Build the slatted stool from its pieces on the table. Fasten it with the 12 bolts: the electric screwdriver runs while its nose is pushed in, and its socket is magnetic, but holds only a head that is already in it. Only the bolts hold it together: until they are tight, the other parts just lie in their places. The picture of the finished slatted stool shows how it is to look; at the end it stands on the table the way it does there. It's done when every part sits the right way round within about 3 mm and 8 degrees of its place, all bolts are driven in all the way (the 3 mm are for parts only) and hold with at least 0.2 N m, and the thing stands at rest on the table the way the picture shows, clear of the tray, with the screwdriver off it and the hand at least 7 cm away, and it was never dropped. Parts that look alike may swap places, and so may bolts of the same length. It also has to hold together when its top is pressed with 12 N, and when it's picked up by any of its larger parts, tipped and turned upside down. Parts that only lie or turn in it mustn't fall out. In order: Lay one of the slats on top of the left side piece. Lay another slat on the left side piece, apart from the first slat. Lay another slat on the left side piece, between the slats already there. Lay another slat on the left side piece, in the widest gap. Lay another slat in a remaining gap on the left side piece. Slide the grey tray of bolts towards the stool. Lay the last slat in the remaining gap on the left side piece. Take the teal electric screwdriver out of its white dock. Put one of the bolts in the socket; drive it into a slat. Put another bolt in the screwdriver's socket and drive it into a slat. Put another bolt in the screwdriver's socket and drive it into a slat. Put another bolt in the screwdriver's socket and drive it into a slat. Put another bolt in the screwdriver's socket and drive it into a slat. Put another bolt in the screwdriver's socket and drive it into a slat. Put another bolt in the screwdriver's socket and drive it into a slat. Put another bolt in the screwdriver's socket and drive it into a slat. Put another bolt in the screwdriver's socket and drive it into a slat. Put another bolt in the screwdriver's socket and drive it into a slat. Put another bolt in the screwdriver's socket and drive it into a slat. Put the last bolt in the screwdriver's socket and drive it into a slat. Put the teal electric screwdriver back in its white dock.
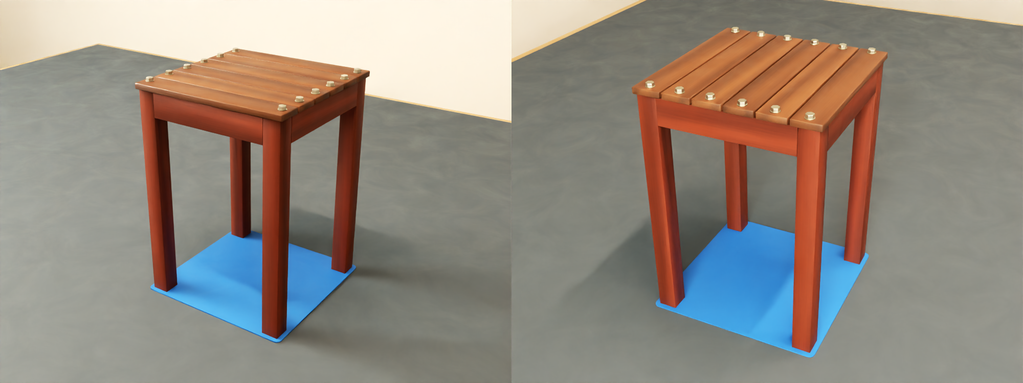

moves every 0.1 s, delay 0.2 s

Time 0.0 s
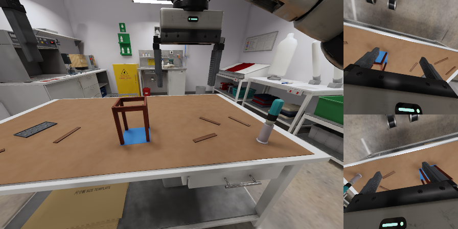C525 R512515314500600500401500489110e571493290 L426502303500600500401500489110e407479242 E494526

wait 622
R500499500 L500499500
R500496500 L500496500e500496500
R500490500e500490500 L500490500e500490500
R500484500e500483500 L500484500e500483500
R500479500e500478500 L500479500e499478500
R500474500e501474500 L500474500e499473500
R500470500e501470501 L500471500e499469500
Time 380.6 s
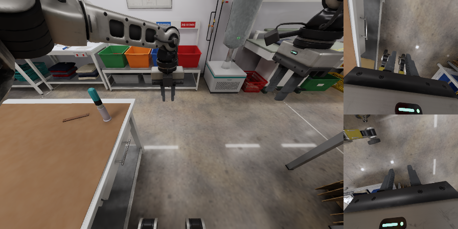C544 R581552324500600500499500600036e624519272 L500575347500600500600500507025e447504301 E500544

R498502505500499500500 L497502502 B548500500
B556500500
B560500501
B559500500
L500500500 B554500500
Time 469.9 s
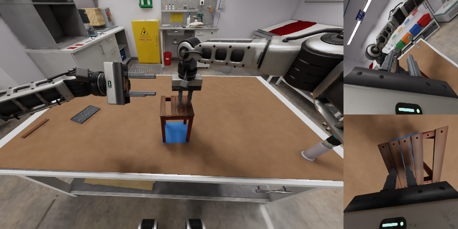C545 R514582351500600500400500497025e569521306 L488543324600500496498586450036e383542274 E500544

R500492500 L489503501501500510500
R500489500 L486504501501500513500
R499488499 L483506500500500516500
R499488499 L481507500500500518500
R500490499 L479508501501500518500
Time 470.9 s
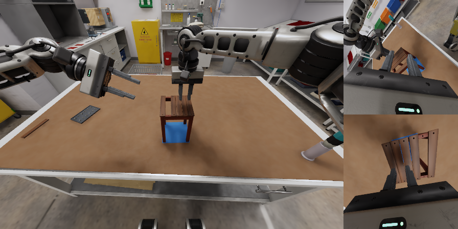C545 R514575351500600500400500497025e569517305 L472548325587549497456576452036e379527270 E500544

L478506501501500518500e502485501
L478506501501501519500
L477505501500500519500
L477505501500500518500
L477504501501500518500
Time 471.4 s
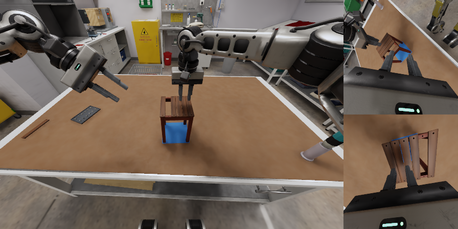C545 R514575351500600500400500497025e569518305 L458552325563578497431554452036e380521270 E500544

L477504500501500519500
L476504500501500519500
L476504501500500519500
L477504500500500518500e506488503
L478503500501500518500
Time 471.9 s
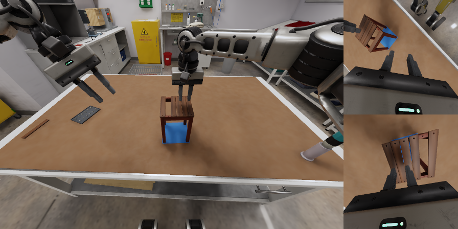C545 R514575351500600500400500497025e569518305 L447554326536593499418531453036e382517272 E500544

L479502500501500517500
L480502501500500516500
L484503501500500513500
L489501501500500509500
hold
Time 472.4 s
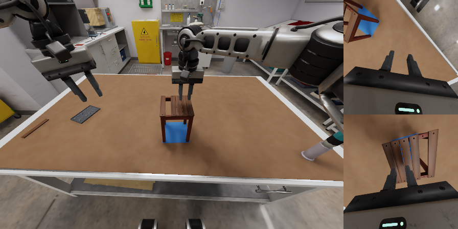C545 R514574351500600500400500497025e569517305 L435555326506600499412505453036e385511273 E500544

L498500500
hold
hold
hold
hold
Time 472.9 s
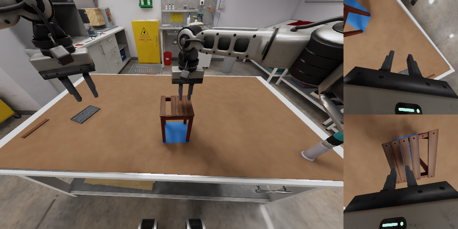C545 R514575351500600500400500497025e569517305 L433555326501600499412500453036e385511274 E500544

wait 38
B500500502
R498500500500499500500 L499500499 B500500506
R493500501 L495500497500499501500 B500500513
R489500501500498500500 L491500495500498501500 B500500520
R486500501500497500500 L489500493500497500500 B500500527
R486500501500497500500 L489500492500497499500 B500500534
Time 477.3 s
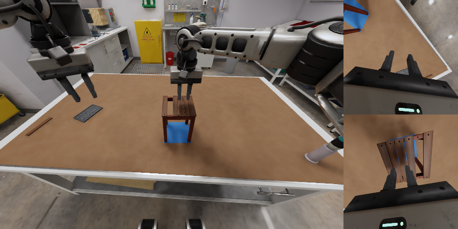C545 R509575352500600500400500494025e565518307 L429555324500600499413499450036e383512270 E500544

R486500501500497500500 L489500492500497500500 B500500540
R486500500500497500500 L489500492500497500500 B500500546
R487500500500497500500 L489500493500497500500 B500500552
R487500500500497500500 L490500493500497500500 B500500557
R488500500500497500500 L491500493500497500500 B500500562
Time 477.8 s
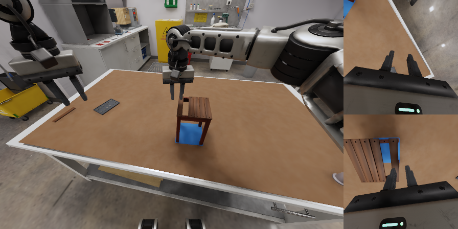C543 R498572353500600500401500485025e556515310 L422552319500600499418500443036e378511263 E500544

R489500500500497500500 L492500493500498500500 B500500567
R489500500 L492499494500498500500 B500500572
R490500500501498500500 L492499494500498500500 B500500575
R491500500501498500500 L493500495500498500500 B500500578
R493499500 L495500496500498500500 B500500580
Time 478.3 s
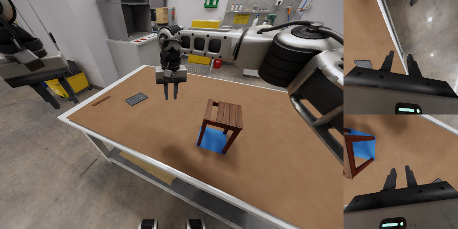C543 R491570352500600500402500481025e549514309 L415551314500600500420500440036e374511257 E500544

R494500500500499500500 L496500496 B500500583
R494500499500498500500 L497500496500499500500 B500500584
R495500499 L497500497 B500500585
L498500498 B500500585
R499500500 L499500499 B500500586
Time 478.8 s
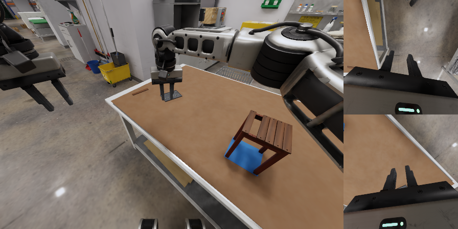C544 R488574351500600500403500476025e547519310 L415555309501600500424500435036e376517251 E500544

B500500585
R500500500 B500500583
R502500500 L501500501 B500500581
R504500500 L503500502 B500500579
R505499501500501500500 L504500503 B500500576
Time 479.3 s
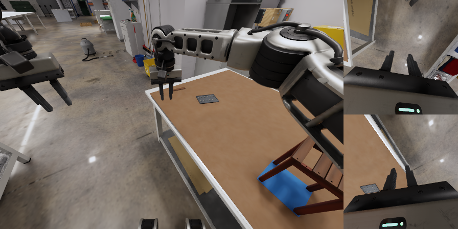C544 R490571345500600500403500476025e549515304 L416551304501600500423500436036e378513245 E500544

R506499501500502500500 L504500503500501501500 B500500572
R507500500 L505500504500502500500 B500500568
R508500500500502500500 L506500505500502500500 B500500563
R509500500500502500500 L507499506500502500500 B500500558
R510500500500502500500 L508499506500502500500 B500500553
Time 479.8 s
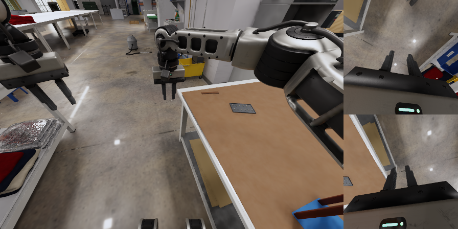C544 R492574350501600500402501480025e550518307 L417555312500600500421500439036e376515255 E500544

R511500500500502500500 L508500506500502500500 B500500548
R511500500500503500500 L508500506500502500500e505493507 B500500542
R512500500500503500500 L509500507500503500500 B500500535
R513500500500503500500 L511500508500503500500 B500500528
R515500500500503500500 L511501508500503500500 B500500522
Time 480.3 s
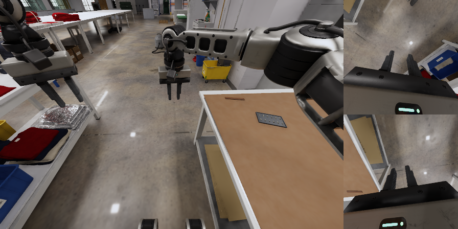C544 R496572347501600500401501487025e553516303 L419553314500600500417500444036e375511258 E500544

R515501499500503500500 L511500508500503500500 B500500515
R514500499500503500500 L511500507500503500500 B500500508
R514500499500503500500 L511500507500503500500 B503500502
R513500499500503500500 L510500507500503500500 B511500500
R509501500 L507500506500502500500 B524500500
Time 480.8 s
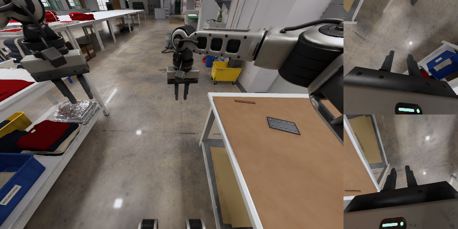C544 R509577350501600501400501496025e564521304 L429558324500600499412500452036e381515272 E500544

R504501501 L504501504 B536500500
R502501502 B547500500
R501501501 B555500500
L500500501 B561500500
B564500500
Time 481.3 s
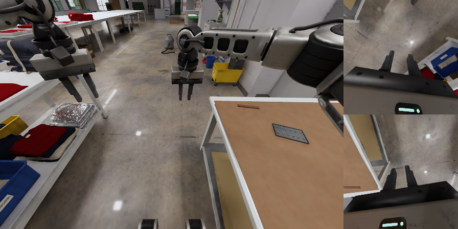C544 R515574357501600501400501497025e571518310 L435555332500600500412500453036e386511280 E500544

B565500500
B562500500
B557500500
B550500500
B542500500
